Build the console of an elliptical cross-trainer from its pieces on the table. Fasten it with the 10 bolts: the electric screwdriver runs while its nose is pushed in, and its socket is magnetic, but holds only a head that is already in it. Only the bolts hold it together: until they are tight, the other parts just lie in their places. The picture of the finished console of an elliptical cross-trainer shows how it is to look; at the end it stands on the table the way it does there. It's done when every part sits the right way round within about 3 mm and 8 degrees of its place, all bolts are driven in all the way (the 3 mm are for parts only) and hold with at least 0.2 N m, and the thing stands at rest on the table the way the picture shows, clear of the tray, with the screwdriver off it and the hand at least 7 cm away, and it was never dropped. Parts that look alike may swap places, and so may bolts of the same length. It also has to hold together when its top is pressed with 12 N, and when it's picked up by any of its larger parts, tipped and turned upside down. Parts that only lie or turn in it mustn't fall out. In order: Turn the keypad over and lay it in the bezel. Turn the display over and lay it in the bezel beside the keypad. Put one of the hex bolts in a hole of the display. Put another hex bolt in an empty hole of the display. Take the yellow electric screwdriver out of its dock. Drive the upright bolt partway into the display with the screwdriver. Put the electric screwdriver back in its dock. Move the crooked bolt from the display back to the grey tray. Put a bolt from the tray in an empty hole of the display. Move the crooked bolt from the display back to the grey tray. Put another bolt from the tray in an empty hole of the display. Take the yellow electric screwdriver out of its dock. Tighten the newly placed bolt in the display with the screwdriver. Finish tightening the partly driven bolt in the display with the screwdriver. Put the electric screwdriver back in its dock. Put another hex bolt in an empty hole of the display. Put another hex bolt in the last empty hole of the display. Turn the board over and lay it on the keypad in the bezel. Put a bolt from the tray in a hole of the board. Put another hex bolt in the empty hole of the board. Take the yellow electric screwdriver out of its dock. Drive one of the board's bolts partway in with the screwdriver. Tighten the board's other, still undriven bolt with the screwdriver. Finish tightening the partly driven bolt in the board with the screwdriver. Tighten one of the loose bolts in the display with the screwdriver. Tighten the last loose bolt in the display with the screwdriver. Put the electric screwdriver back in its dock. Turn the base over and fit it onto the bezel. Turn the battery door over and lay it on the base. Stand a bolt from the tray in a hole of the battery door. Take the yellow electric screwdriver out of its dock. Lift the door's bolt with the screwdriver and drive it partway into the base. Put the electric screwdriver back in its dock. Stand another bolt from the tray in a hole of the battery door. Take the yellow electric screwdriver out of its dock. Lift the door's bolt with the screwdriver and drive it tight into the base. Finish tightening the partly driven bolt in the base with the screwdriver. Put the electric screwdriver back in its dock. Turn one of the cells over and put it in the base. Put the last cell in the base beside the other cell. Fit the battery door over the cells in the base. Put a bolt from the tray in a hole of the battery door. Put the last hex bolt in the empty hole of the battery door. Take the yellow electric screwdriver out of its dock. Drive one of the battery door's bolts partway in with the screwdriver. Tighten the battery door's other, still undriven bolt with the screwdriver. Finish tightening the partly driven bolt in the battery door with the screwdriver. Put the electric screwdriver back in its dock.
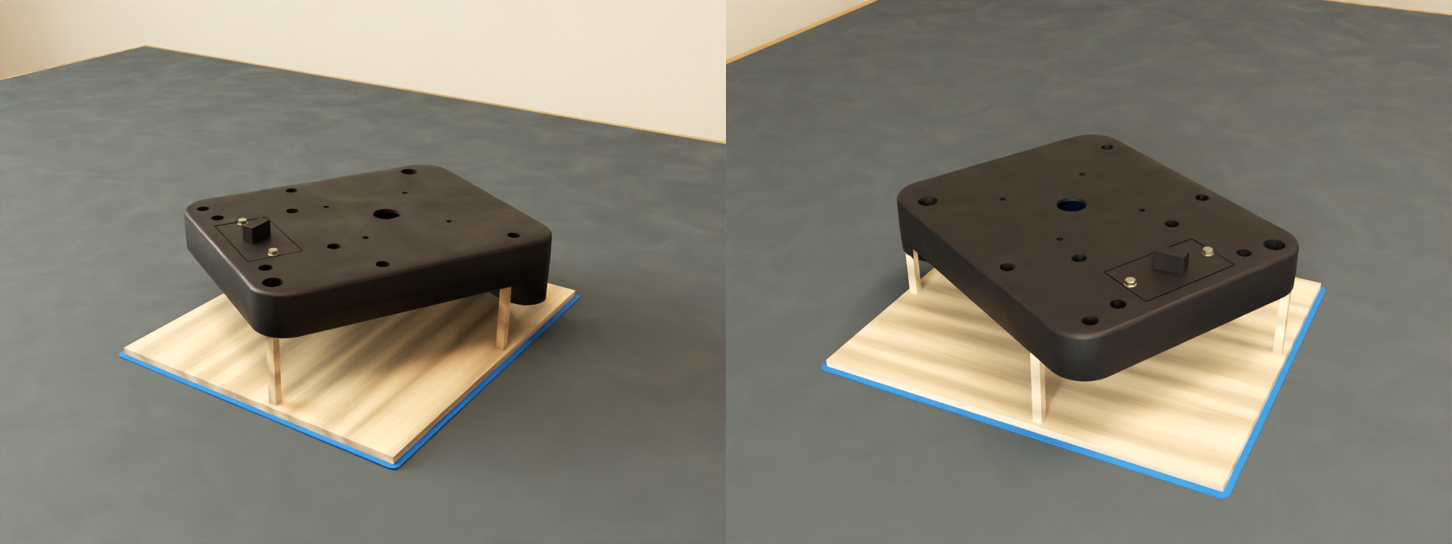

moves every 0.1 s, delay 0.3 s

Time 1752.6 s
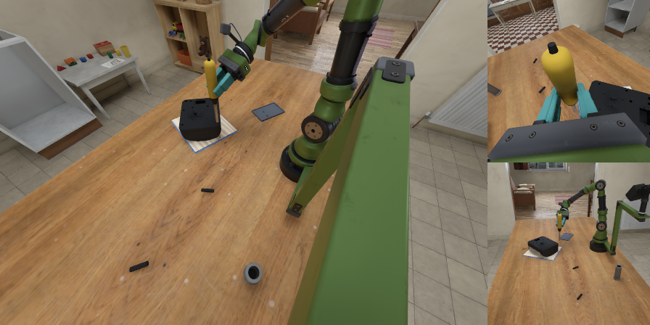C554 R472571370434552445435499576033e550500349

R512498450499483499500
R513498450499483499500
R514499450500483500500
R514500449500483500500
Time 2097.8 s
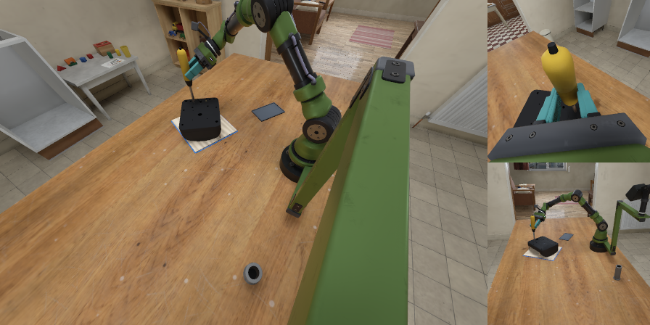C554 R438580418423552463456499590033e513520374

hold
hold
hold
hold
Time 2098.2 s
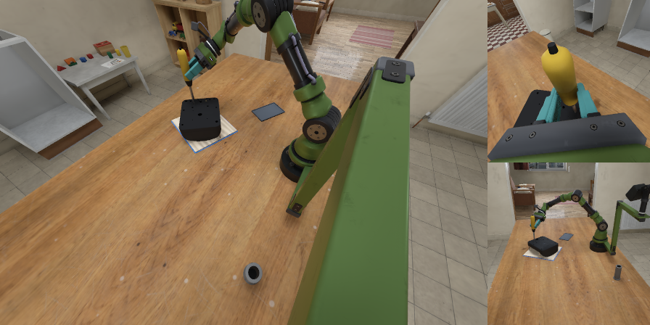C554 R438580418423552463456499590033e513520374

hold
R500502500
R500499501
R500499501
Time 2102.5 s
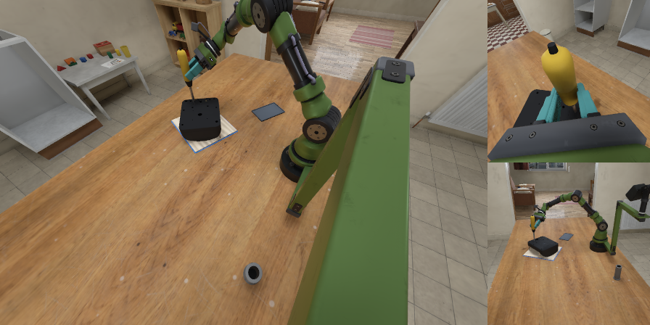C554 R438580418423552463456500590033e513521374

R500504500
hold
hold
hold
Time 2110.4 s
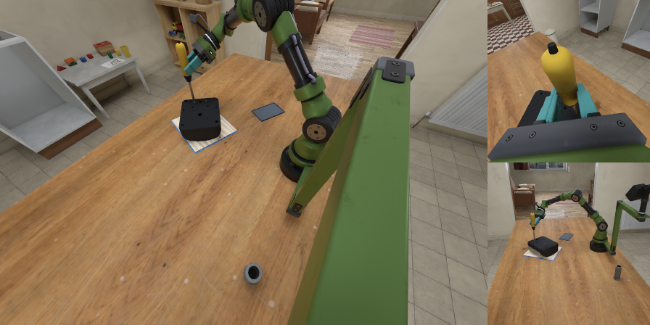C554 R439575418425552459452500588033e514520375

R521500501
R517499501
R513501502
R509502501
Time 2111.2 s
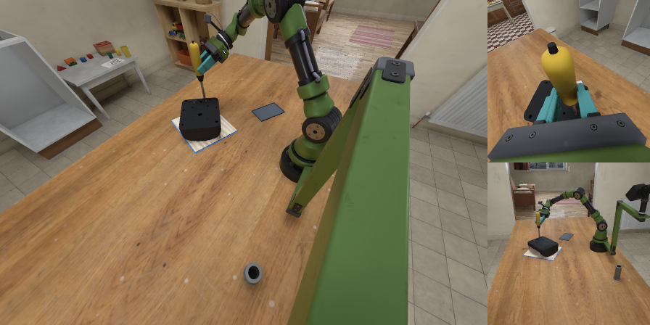C554 R451575419425553459452500588033e520517375

hold
hold
hold
hold
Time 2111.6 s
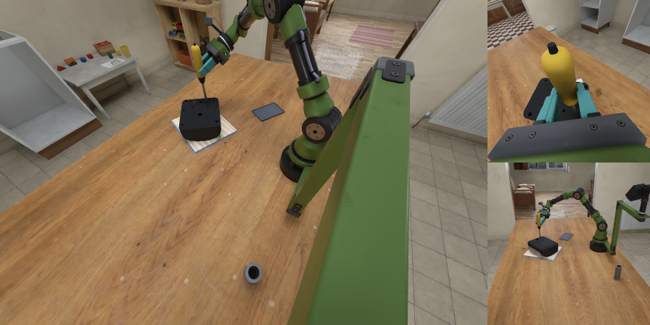C554 R452578420426554459452500588033e519517375

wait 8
R500499500500500501500
hold
hold
hold
hold
hold
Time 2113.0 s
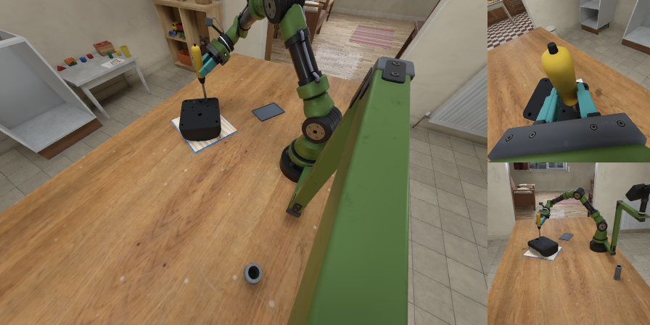C554 R452577420426553459452500588033e519517375

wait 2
R500500501
R499502502
R499502501500500500500
R499501500
R500502500
R500503500
R500503500
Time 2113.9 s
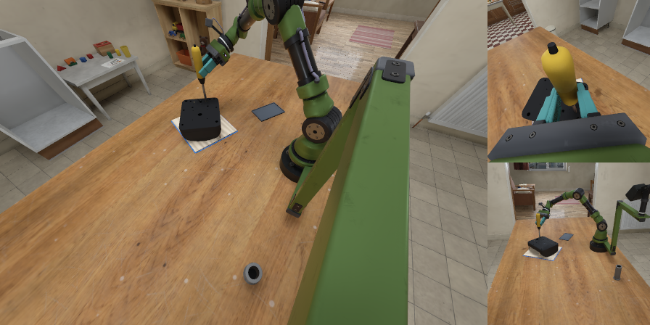C554 R452578420426553459452500588033e519518376

R500504500
R500505500
R500505499
hold
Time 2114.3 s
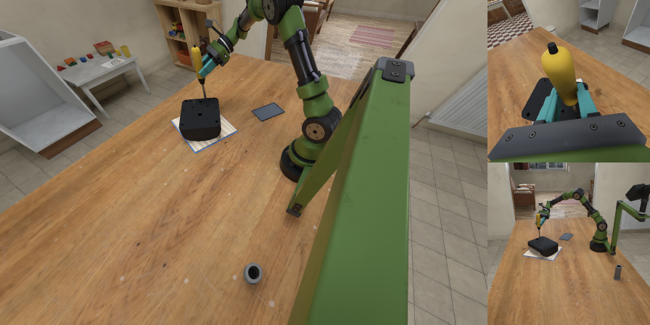C554 R452579420426553459452500588033e519518376

R500504499
R500503499
R500501498
hold
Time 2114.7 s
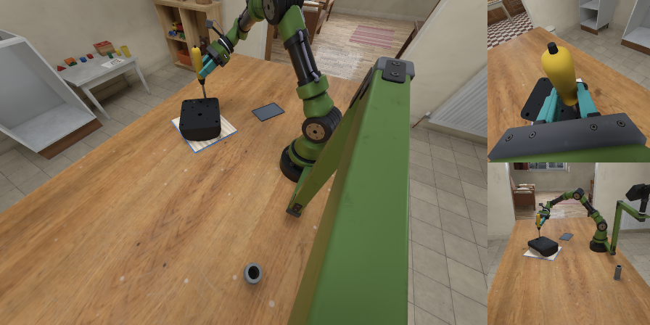C554 R452579420425553460452499588033e519518376

R500502499
hold
hold
hold
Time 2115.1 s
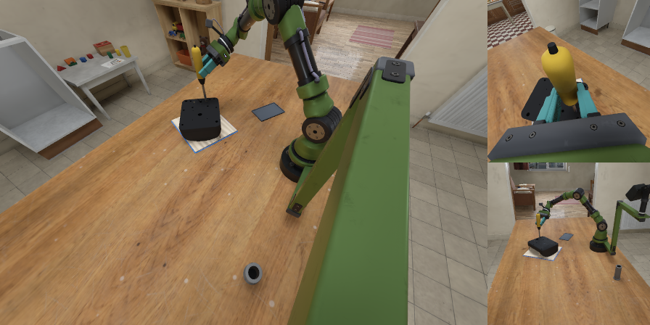C554 R452579420425553460452500588033e519517376

hold
hold
hold
hold
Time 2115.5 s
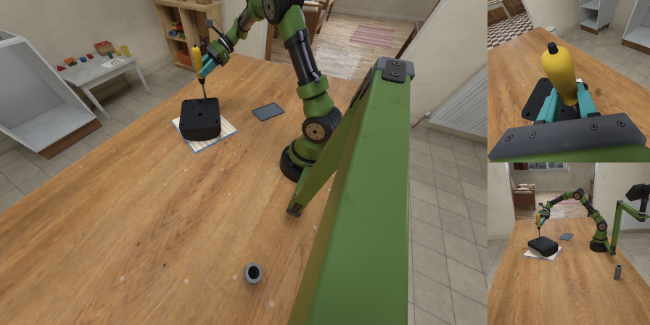C554 R452579420425553460452500588033e519517376

hold
hold
hold
hold
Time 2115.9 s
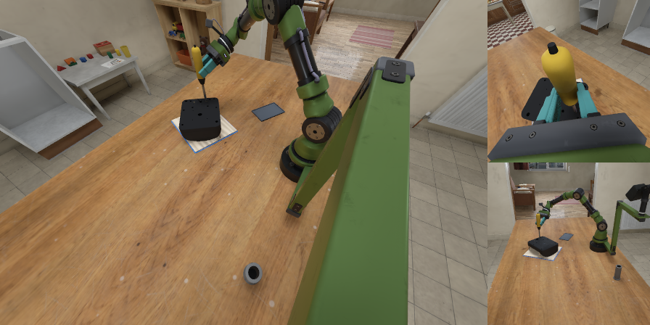C554 R452579420425553460452500588033e519517376

hold
hold
hold
hold
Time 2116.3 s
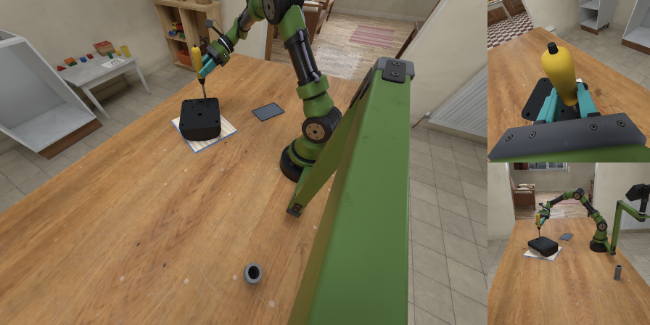C554 R452579420425553460452500588033e519517376

hold
hold
R501504499
R501505499
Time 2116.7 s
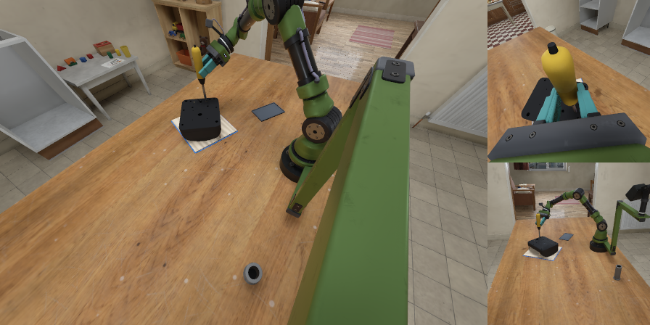C554 R452579420425553460452500588033e519517376

R501505499
hold
hold
R500502499
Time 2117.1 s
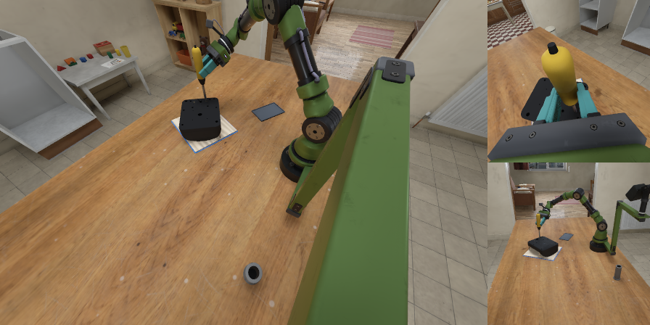C554 R452579420425553460452499588033e519517376

R500501499
R500501499
hold
hold
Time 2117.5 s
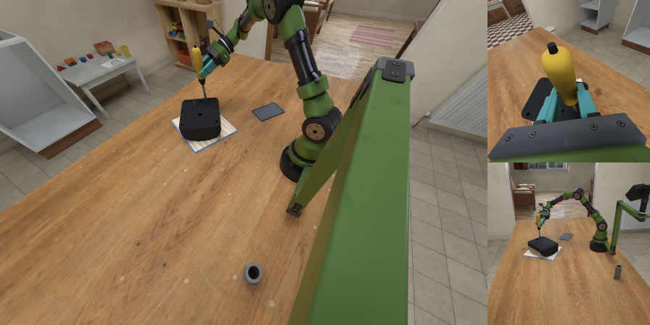C554 R452579420425553460452500588033e519517376

hold
hold
hold
hold
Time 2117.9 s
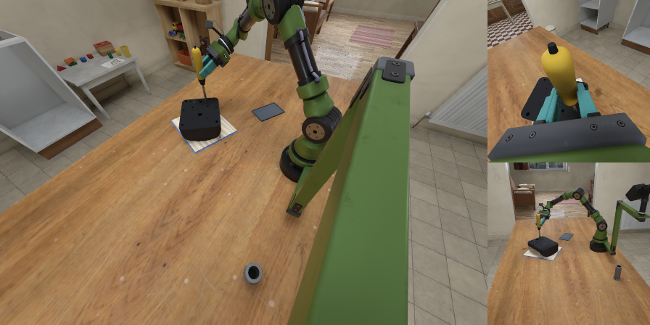C554 R452579420425553460452499588033e519517376

hold
hold
hold
hold
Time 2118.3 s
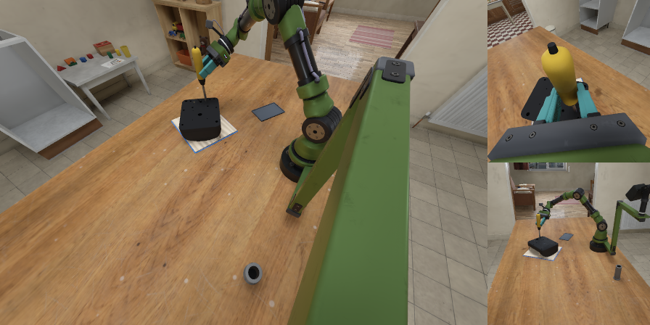C554 R452579420425553460452499588033e519517376

hold
hold
hold
hold
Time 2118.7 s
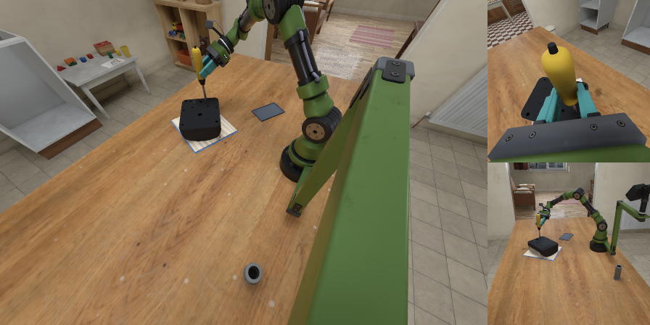C554 R452579420425553460452499588033e519517376

hold
hold
hold
hold
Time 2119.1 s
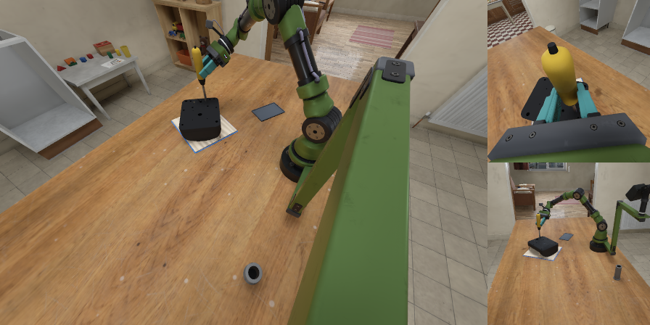C554 R452579420425553460452499588033e519517376

hold
hold
hold
R500502500
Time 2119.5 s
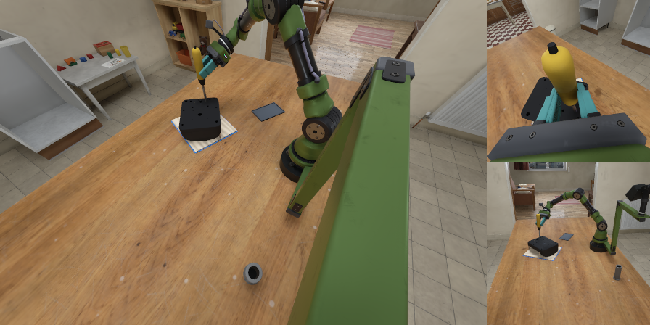C554 R452579420425553460452499588033e519517376

R500504500
R500505500
R501505500
R501505500
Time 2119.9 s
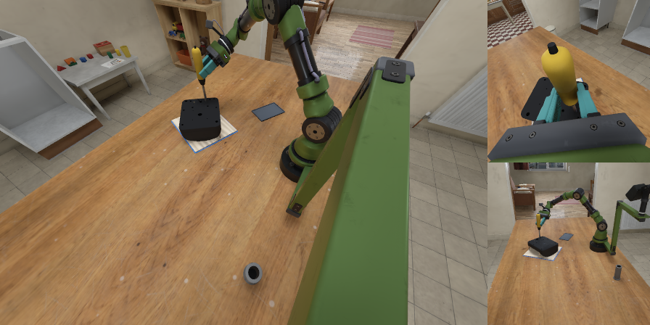C554 R452579420425553460452500588033e519517376

hold
R500505499
hold
hold
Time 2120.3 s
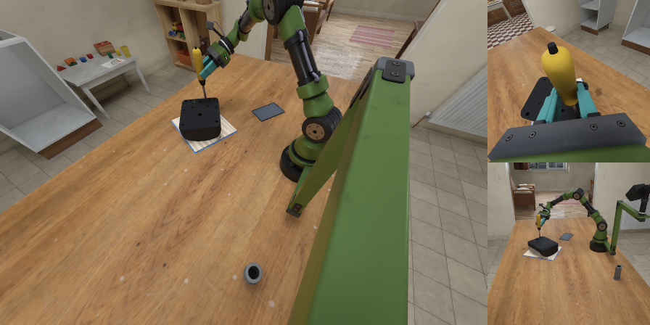C554 R452580420425552459452500588033e519518376

R500504500
hold
R501505500
hold
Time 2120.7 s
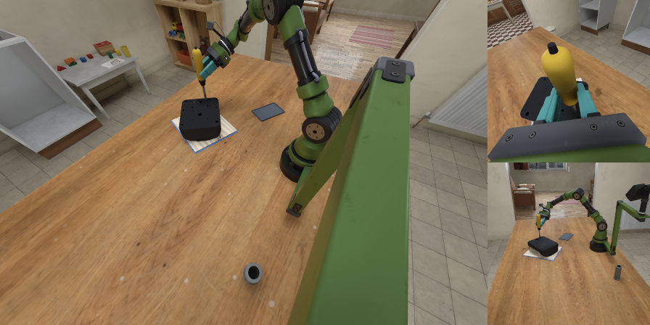C554 R452580420425553460452499588033e519518376

R500505500
R500504500
R500504500
hold
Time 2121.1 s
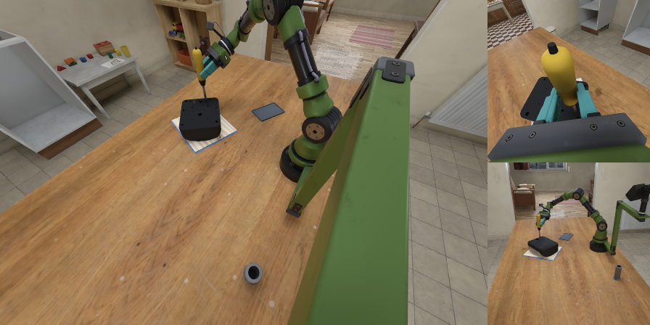C554 R452580420425552459452500588033e519518377

hold
hold
hold
hold
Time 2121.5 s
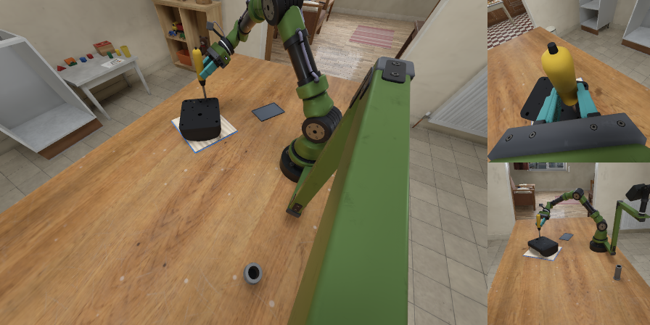C554 R452580420425552459452500588033e519518377

R500504501
R500505500
hold
hold
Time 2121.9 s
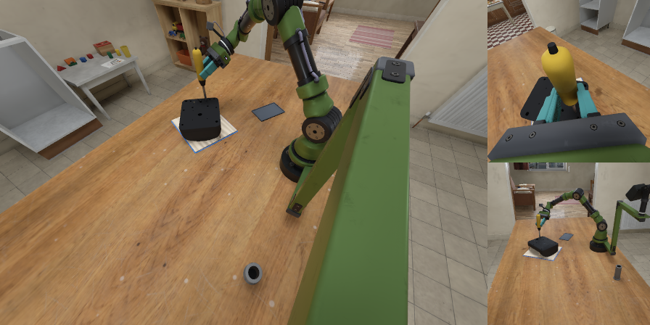C554 R452580420425552459452500588033e519518377

R500504499
hold
hold
hold
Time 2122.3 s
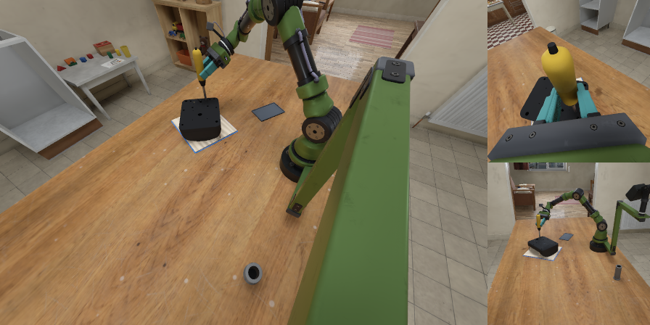C554 R452581420425552459452500588033e519518377

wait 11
R500496499500498499500
R500484499500495500500
R501482500
R500486501500498501500
hold
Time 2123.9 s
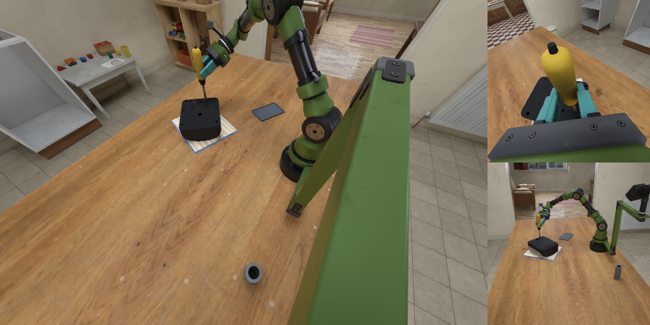C554 R452579420426553458450499587033e519518377

hold
hold
hold
hold
hold
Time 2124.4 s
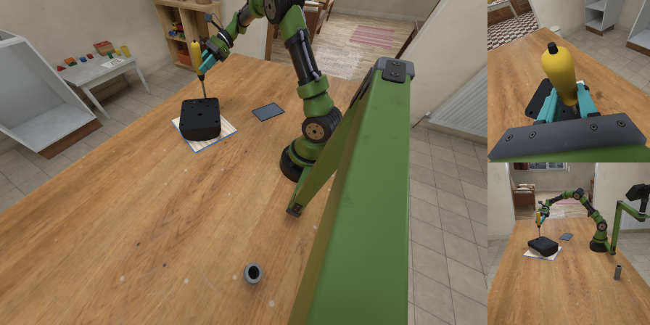C554 R452575420427552456448499585033e520518377

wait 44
R500497500
R500493500
R501488500
R501484500
R501484499
R502488493499498500500
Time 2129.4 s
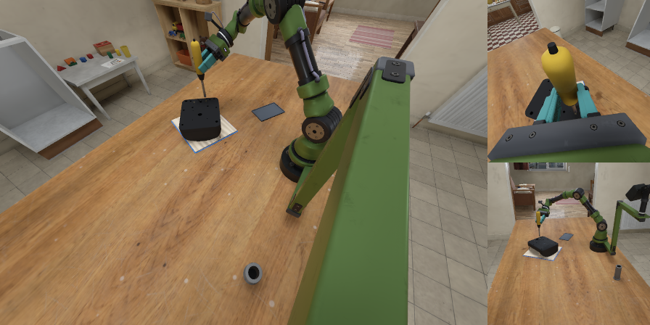C554 R452574420427552456448499585033e520517377

R504492485499496500500
R507496473500494500500
R510499463500491500500
R513499455500488500500
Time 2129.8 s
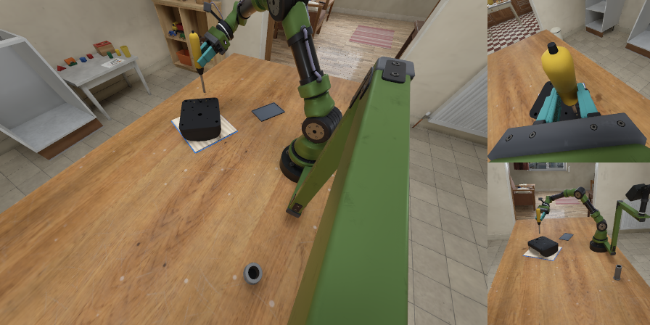C554 R453568419428552455447500585033e522516375

R515499450500486500500
R517500450500486500500
R518502450499486500500
R516503450499486500500
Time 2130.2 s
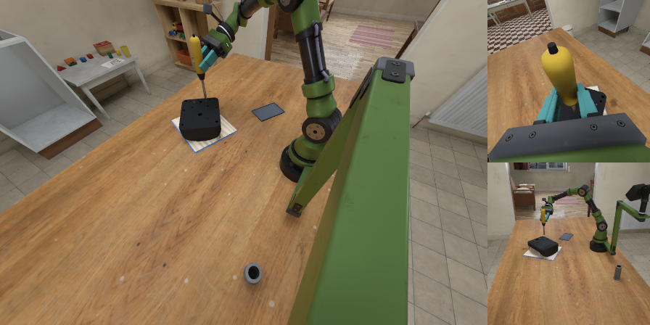C554 R457567404434552446436499577033e526510368

R515503449500486500500
R515503449500486500500
R515502450500486500500
R515501451500486499500
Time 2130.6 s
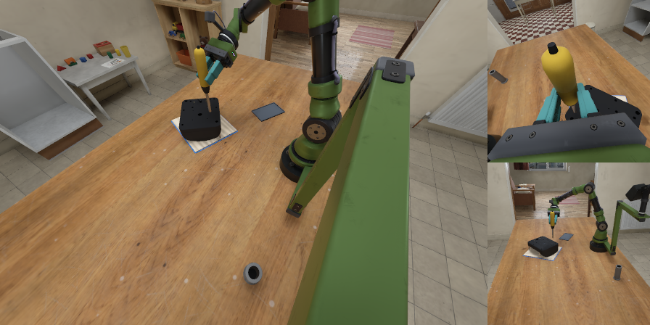C554 R464568381446552434422499563033e533505360

R514500450500486499500
R513501449500486500500
R512502449499487500500
R513501451499487500500
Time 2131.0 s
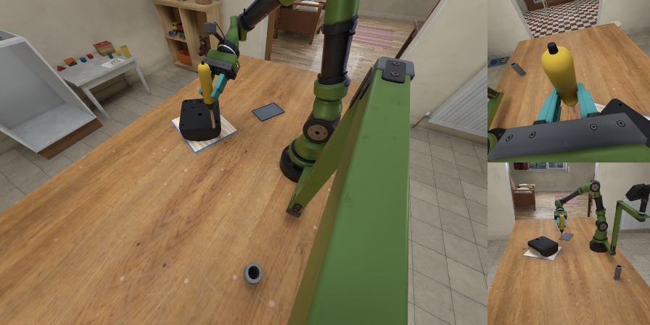C554 R471569357463553424410499543033e542501351

R514500452500486500500
R516501451500486500500
R517501449500487500500
R516501449499487500500
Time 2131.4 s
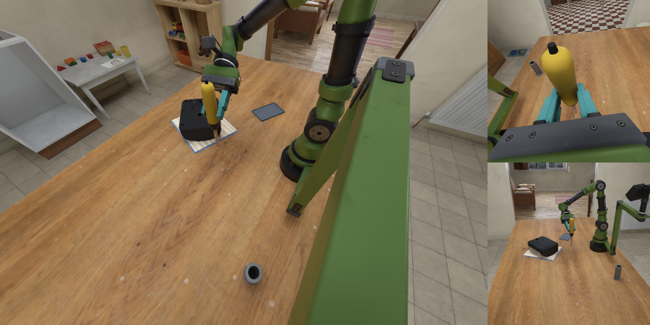C554 R476570337478553418403499526033e546501347

R515500450499487500500
R516500451500487500500
R518500452500487500500
R517501454499487500500
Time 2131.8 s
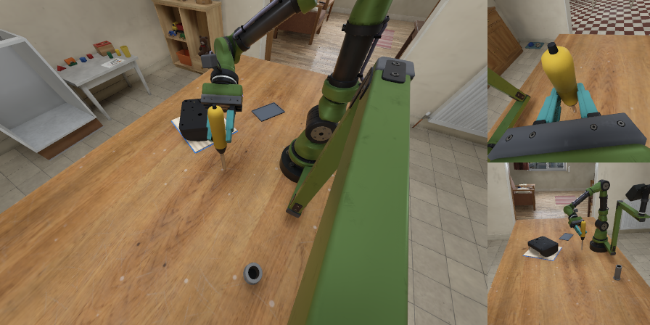C554 R484570315495553415400499506033e550500343

R516502454500487500500
R515502452500487500500
R514501451499487500500
R513499451499487500500
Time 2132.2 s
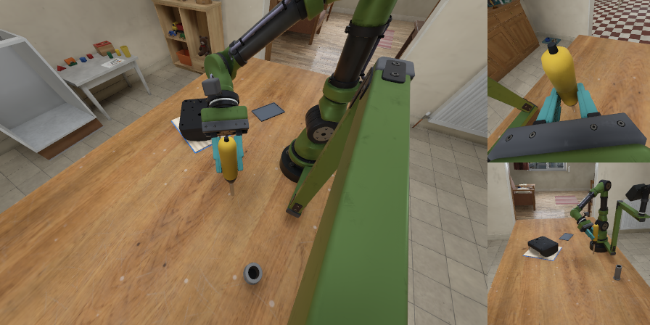C554 R491571293512553416401499485033e551500342

R512498453500487500500
R511499457500488500500
R511501462499490500500
R509501471499492500500
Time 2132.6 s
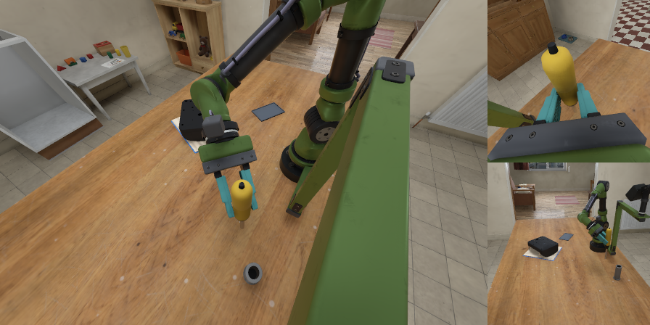C554 R498572272529553421406500465033e544501340

R506501480500495500500
R502503488500497500500
R501504493
R500504497
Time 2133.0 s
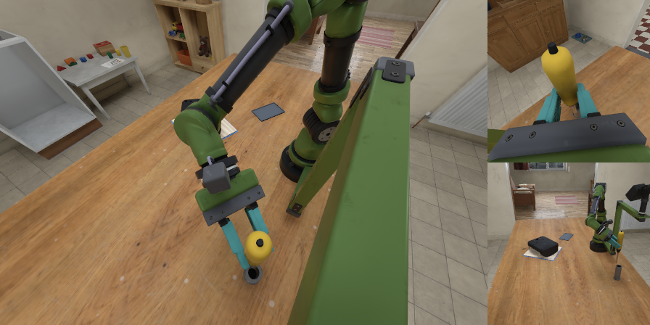C554 R503572255542554427413500450033e535503336

R500503498
hold
R500500500
hold
